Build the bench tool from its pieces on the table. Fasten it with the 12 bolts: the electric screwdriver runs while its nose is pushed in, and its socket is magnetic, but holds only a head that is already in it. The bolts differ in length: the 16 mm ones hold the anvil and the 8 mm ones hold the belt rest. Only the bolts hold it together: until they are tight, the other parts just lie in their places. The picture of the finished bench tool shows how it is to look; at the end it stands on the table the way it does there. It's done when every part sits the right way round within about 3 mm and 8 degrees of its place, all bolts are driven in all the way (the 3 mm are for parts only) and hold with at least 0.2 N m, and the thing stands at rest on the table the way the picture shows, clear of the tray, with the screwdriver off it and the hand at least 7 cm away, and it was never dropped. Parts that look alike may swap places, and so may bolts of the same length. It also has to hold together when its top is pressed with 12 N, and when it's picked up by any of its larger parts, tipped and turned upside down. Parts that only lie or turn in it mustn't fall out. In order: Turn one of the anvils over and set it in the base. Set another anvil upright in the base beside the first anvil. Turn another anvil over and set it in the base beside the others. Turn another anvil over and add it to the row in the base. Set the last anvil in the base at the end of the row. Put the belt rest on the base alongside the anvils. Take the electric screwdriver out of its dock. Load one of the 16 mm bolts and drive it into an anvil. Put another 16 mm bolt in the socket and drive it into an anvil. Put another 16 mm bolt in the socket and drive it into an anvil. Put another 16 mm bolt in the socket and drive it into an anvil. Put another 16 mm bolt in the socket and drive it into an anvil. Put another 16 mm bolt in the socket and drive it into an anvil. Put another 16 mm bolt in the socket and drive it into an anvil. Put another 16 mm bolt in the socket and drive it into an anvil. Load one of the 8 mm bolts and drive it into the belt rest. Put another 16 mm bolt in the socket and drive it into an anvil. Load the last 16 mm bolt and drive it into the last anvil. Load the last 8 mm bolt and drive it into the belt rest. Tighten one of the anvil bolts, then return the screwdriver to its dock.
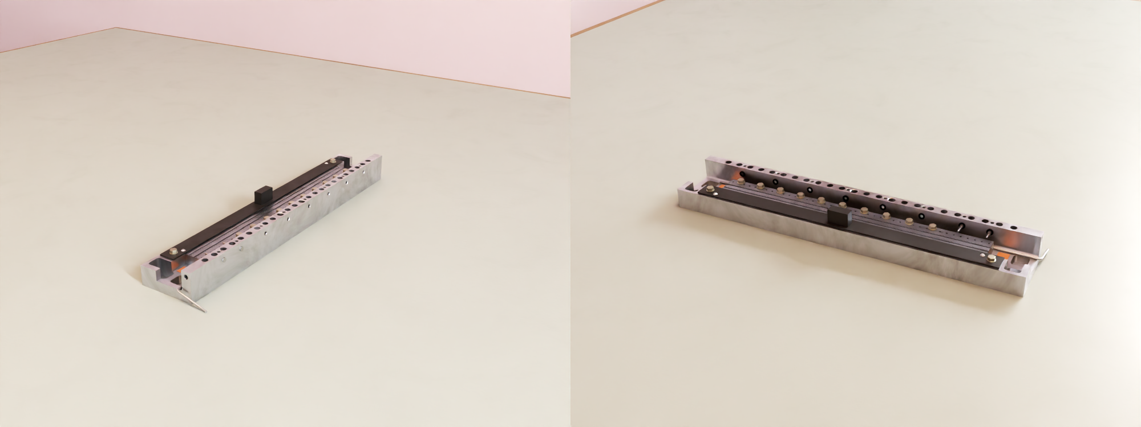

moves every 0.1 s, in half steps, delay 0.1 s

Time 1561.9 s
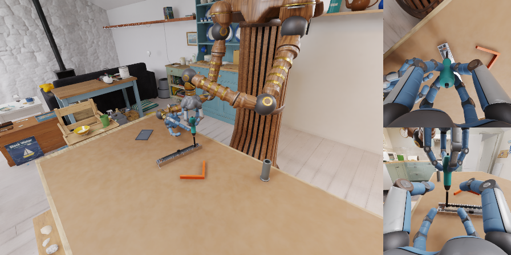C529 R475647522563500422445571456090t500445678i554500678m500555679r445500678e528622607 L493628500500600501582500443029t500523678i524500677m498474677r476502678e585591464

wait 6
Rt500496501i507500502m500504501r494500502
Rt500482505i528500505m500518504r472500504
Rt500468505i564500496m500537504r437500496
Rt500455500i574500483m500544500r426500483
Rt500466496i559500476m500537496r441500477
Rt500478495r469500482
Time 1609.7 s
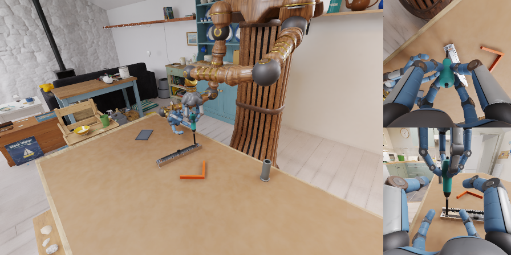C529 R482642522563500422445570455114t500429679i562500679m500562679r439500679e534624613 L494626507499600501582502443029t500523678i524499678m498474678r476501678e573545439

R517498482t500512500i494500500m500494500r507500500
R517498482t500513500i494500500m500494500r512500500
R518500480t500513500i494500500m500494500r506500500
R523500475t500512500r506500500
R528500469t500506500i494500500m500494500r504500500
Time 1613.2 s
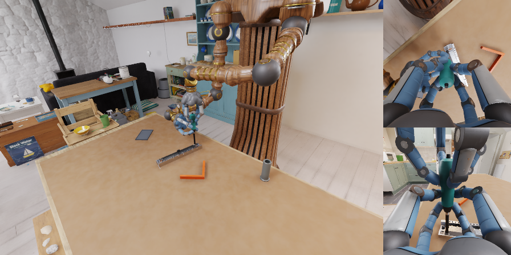C529 R494643508563500422445570455035t500472677i529503677m501526677r476499677e542625608 L494626508498600501582502443029t500523678i524499678m498474678r476501678e573545439

Rm497460472r541503471
hold
Ri458494472
L504498499
R498500502 L504502499
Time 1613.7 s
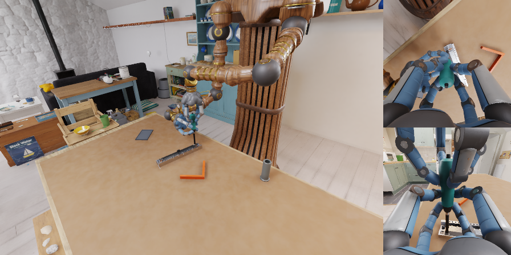C529 R494643508563500422445570455035t500472677i529503677m501526677r476499677e542625608 L494626508498600501582502443029t500523678i524499678m498474678r476501678e573545439

R500504502i458493472r540504471 L504506499m500541470
R501504504m496460472 L504506501
R499504504 L504506501
R498504502
R498506502 Lr545500465
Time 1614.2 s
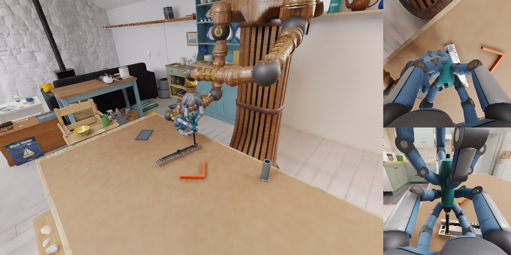C529 R494644508563500422445570455035t500472677i529502677m502526677r476499677e541625608 L494627508498600501582502443029t500522678i524499678m498474678r476501678e573546439

R498506502i458493472r540505471 L504504499m500542470
Rm495461472
R498504502502500500500i458493472 L504502499
L502504500
Ri458493472m494461473
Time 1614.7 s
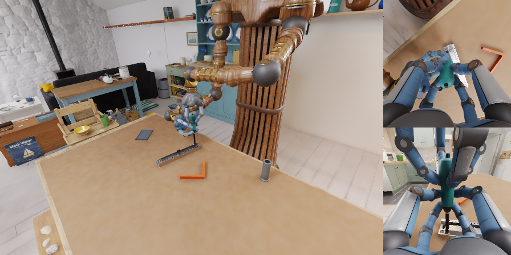C529 R494644508563500422445570455034t500472677i529501677m502525677r476498677e541625609 L494628508498600501582502443029t500522678i524499678m498474678r476501678e573546439

R499504504r540506472
L504504499
Ri458492472
R498504502r539507472
Rm493461473
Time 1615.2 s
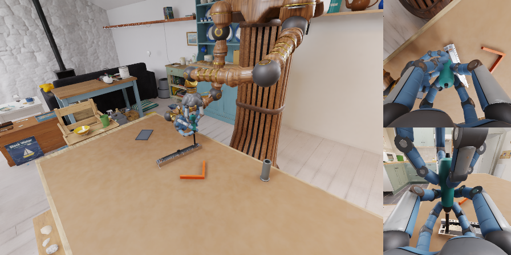C529 R494645508563500423445570455034t500472677i529501678m502525677r477498677e541625609 L494628508498600501582502443029t500522678i524499678m498474678r476501678e573546439

R499504504 L502504500
Ri458492472
R499506504t501530482 L504504499
Rt501530482
Rm492462473r539508472
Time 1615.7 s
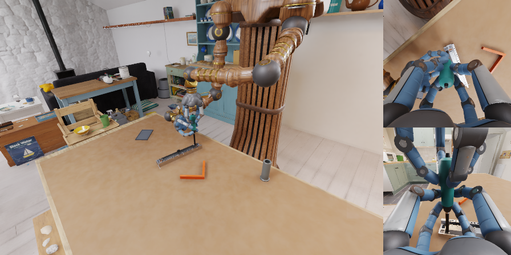C529 R494645508563500422445570455034t500472678i529501678m502525677r477498677e541625609 L494628508498600501582502443029t500522678i524499678m498474678r476501678e573546439

Ri458491472 L502504500
L502506500
hold
hold
R498504502m491462473 L503504497
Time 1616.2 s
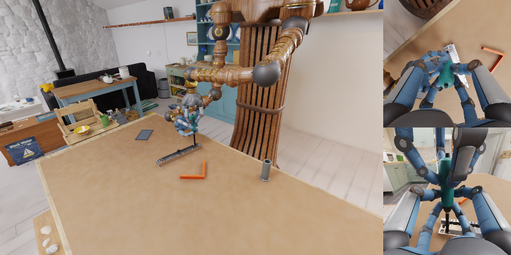C529 R494645508563500422445570455034t500472678i529501678m502525677r477498677e541625609 L494628508498600501582502443029t500522678i524499678m498474678r476501678e573546439

Rr539509472
R499504504t501530481i458490472
Rt501530481 L502504500
Rt501529482i457490470m490461472 Lm503542470
R498506502t501529482r538509473
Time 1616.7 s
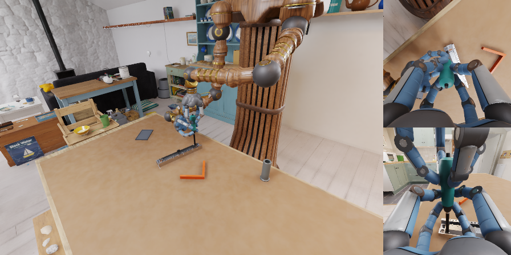C529 R494645508563500423445571455034t500473677i530501678m502525677r477498677e540625609 L494628508498600501582502443029t500522678i524498677m497474678r476502678e573546439

Rt501529482 L504506499
R499504504t501529482 Lr545499465
Rt501529482r538510474
Rt501529482i457490471 Li461500472
Rt501529482 L502504498
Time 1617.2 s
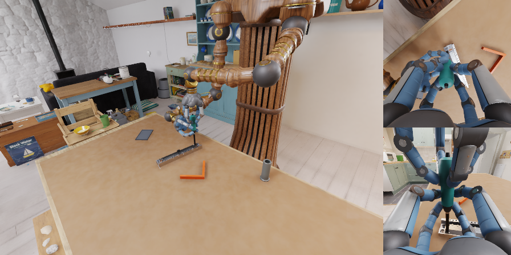C529 R494645508563500422445571455033t500472677i530501678m502525677r477498677e541625609 L494628508498600501582502443029t500522678i524498678m497474678r476501678e573547439

Rt501529482m489462472r538511473 Lr545498465
R499506504t501529482i457489470
Rt501529482 L504506499
Rt501529482 Lm502542470
Rt501529481
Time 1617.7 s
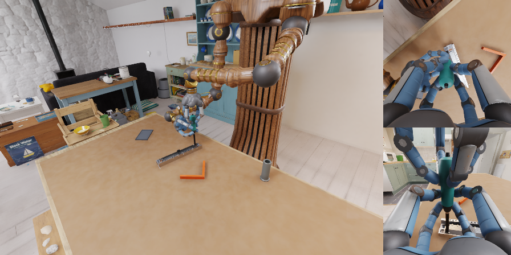C529 R494645508563500422445571455033t500472677i530500678m502525677r477498677e541625609 L494628508498600501582502443029t500522678i524498678m498474678r476501678e573547439

Rt501529481m488462472r538512473
Rt501530481
Rt502530482
Rt502530481e496498493 Le575786633
Rt502530481i457489470
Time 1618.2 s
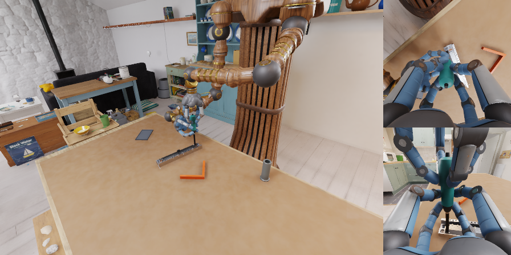C529 R494645508563500422445571455033t500472677i530500678m502525677r477498677e541625609 L494628508498600501582502443029t500522678i524499678m498474678r476501678e573547439

Rt502529482i458489471m488462473 L509506492500496498500m502542469
Rt502529482r538513473 L514506487
Rt502529482 Lm502543468
Rt502529482i458488471m487462472 Lm502543469
Rt502530481 Li460499472
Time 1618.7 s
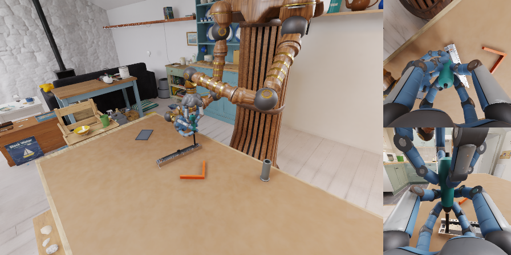C529 R494645508563500422445571455033t500472677i529501677m502525677r477498677e541624608 L494628508499600501582502443029t500522677i524499678m498473678r476501678e582582456

Rt502530482 Lm501542469
Rt502530482m486463473
Rt502530482
Rt502530481r538514473 Lt500472482
Rt502530481i458487471
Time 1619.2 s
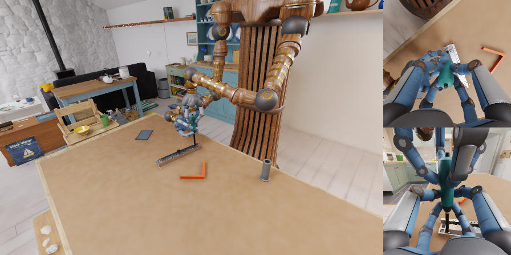C529 R494645508563500422445570455033t500472677i529500677m502524676r477498677e541624608 L494629508498600501582502443029t500522677i524499678m499473678r476501678e583582456

Rt502530481
Rt502530481
Rt502530481m485463473
Rt502530481
Rt502530481
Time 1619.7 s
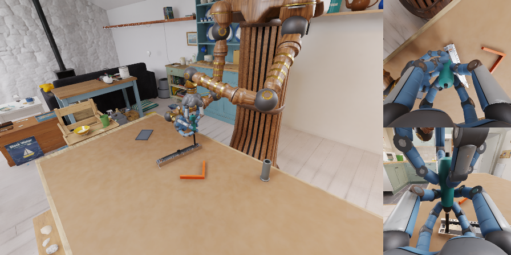C529 R494645508563500422445571455033t500472677i529500677m502524676r477498677e541624608 L494629508498600501582502443029t500522677i524499678m499473678r476500678e583582456

Rt502530481
Rt502530481r537515473
Rt502530481
Rt502530481i458486471
Rt502530481m484463473
Rt502530481
Rt502530481
Rt502530481
Rt502530481 Li460498472
Rt502530481r537516473
Rt502530481 Lm501543469
Rt503530481m483463472
Rt503530481
Rt503530481i458485470
Rt503530481
Rt503530481
Rt502524487i464492478m489468479r532510480 Lt500473483
Rt501508496i488496495m496489495r511504495
Rt500499500i500500501m499500500r499500500
R499504504i501500500m499501500
Rt500499499i500500499m499502500r498501500
Rt500499499i500500499m498502500r498502500
Rt500496499i504499499m498508500r492502500
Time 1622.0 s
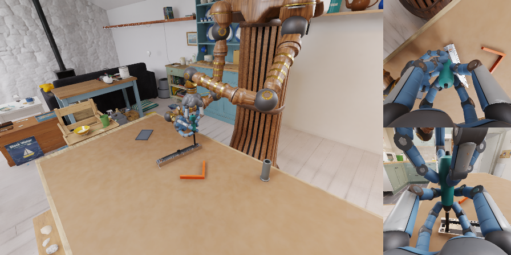C529 R494646508563500422445571455039t500468678i533501679m503527677r475496677e541624608 L494629508498600501582502443029t500522677i524499678m498473678r476500678e583582456

Rt500488500i511499499m497517500r483503500
Rt500484500i516499499m498517501r482502501
Rt500490501i511500500
Rt500497501i504500501m500505501
Rt500501501i499500501m500502501
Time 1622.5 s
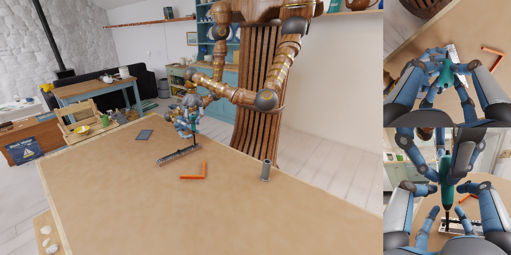C529 R493646508563500422445571456069t500454678i545500678m500542678r459499678e541624608 L494628507498600501582502443029t500522678i524499678m499474678r476501678e583582456

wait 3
Li460497472
Ri501500500m500501500r498500500
R497498507
R491498514t500498500i503500500m500503500r497501500
R479498527i502500500m500502500
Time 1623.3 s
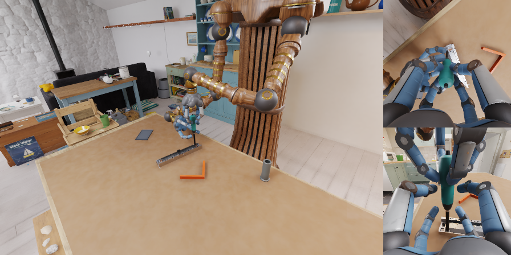C529 R493646509563500422445571455073t500454679i546500679m500546679r454499678e541624608 L494628507498600501582502443029t500522678i524499678m499473678r476501678e583582456

R470500541t500497500i502500500m500502500r497500500
R460500553t500496500i503500500m500503500r496500500
R457500558t500497500r497500500
R459498556t500496500i504500500m500505500r496500500
R463498549m500503500
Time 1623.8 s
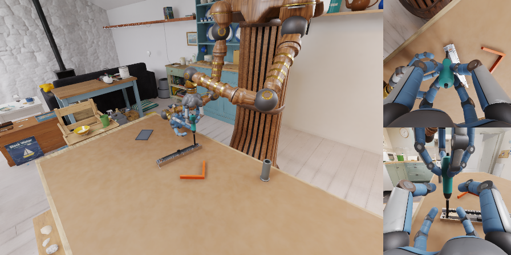C529 R484646520563500422445571456082t500449679i550500679m500550679r449500679e536624609 L494628507498600501582502443029t500522678i524499678m499473678r476501678e583582456

R471500539t500497500i504500500m500504500r497500500
R477498527m500502500 Lm500543469
R489498515
hold
hold
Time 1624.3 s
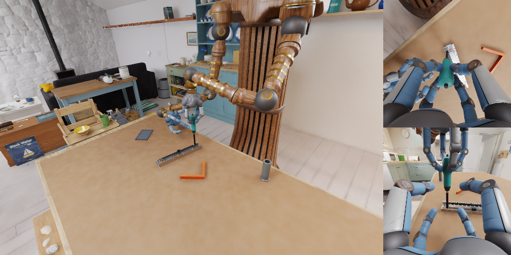C529 R476646530563500422445571455090t500446679i555500679m500554679r446500679e530623610 L494628507498600501582502443029t500522678i524499678m498473678r476501678e583582456

hold
hold
Lm501543469
hold
hold
hold
Lr544499466
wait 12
Lr544498466
hold
hold
hold
hold
hold
hold
Lm502543469
hold
Lm502543468
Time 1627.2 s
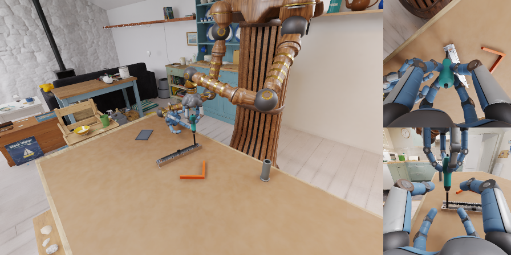C529 R476646530563500422445571455090t500446679i555500679m500555679r446500679e530623610 L494628507498600501582502443029t500522678i524499678m498473678r476501678e583582456

Rt500499500m500501500r499500500
R500496498497500503500 L502498500i460497471
R495492497491500506500t500498500i501500500m500502500r498500500 L502490500e494482489
R487486495486502511500i502500500r498500500 L504484499e490472482
R479480490479502517500 L502478500m501543468e490468480
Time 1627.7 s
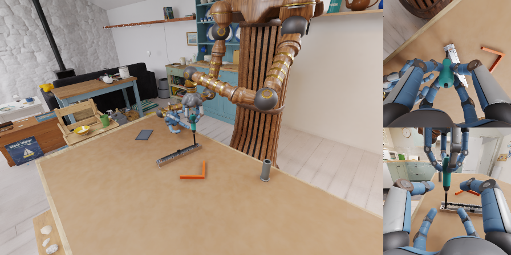C529 R475645529563498422443567452092t500444679i555500679m500556679r444500679e529623610 L494627507499600501582501443029t500522678i524499678m499474678r476501678e582581455

R473472487470502525500t500497500i504500500m500503500r497500500e465492489 L502456500e482450471
R467468487463502530500t500499500i502500500m500502500r498500500 L504440499e475426458
R462464484460504533500t500495500i505500500m500505500r495500500 L500424500e467398452
R455462483458506535500t500499500i501500500m500502500r498500500 L494410501e461378453
R460464484460506533500t500495500i505500500m500505500r495500500 L483402506e458392474
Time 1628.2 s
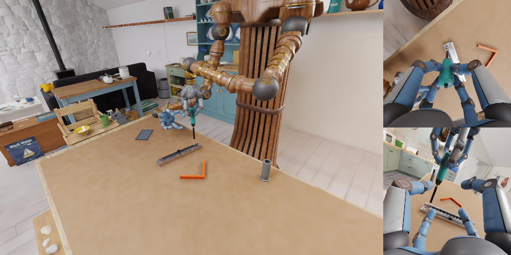C529 R465637525562490423428532438100t500440679i560500679m500560679r440500679e520621608 L493613507498600500582501443029t500522678i524499678m498474678r476501678e577564446

R466468485465506528500t500499500i502500500m500502500r498500500 L471404510
R483476479474506520500t500496500i504500500m500504500r496500500 L460406513e450440515
R501484475484504512500i503500500 L454408516
R513492475493502506500 L452408516e449426521
R518494480 L454412514e454392514
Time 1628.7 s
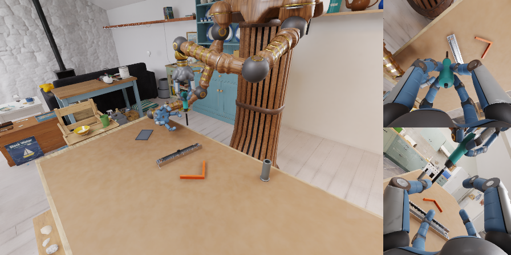C529 R459631520562482424423500437108t500436679i564500679m500564679r436500679e512618606 L483588511499600501582501443029t500522678i524499678m498474678r476501678e564542445

R514498489 L452412512e458380515
R507498496 L451414510
L453418510e464440532
L459428509e470438531
Re493496497 L465436507e477430525
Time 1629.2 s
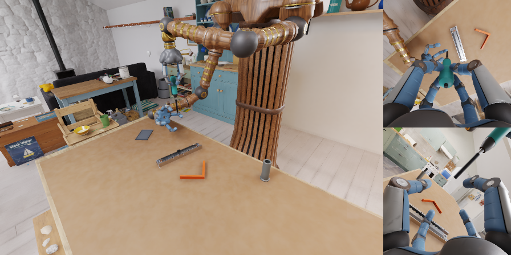C529 R461630517562482423422500437109t500436679i565500679m500564679r436500679e513618605 L469566514499600501582501443029t500522678i524499678m498474678r476501678e553518451

L473446506
L482458504e486470519
Re491494498 L488464502
L494482501
L500492500
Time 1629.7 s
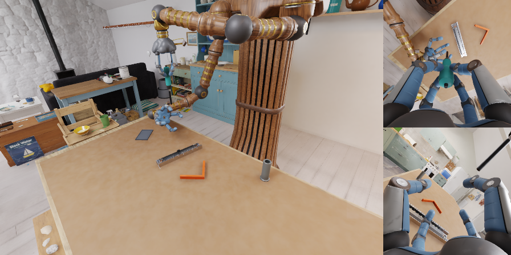C529 R461630517562482423422500437109t500436679i565500679m500564679r436500679e513617605 L462555515499600501582501443029t500522678i524499678m498474678r476501678e548505457

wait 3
Lt501473483
Lt501473483
Lt501473483
Lt501473483i459497471
Lt501473483
Lt501473483
Lt501473483
Lt501473483
Lt501473483
Lt501473483
Lt501473483
Lt501473483
Lt501473483
Lt501473483
Lt501473483
Lt501473483
Lt501473483
Lt501473483
Lt501473483
Lt501473483
Lt501473483
Lt501473483
Lt501473483
Lt501473483
Lt501473483
Lt501473483
Lt501473483
Lt501473483
Lt501473483
Lt501473483
Lt501473483
Lt501473483
Lt501473483m500543468
Lt501473483
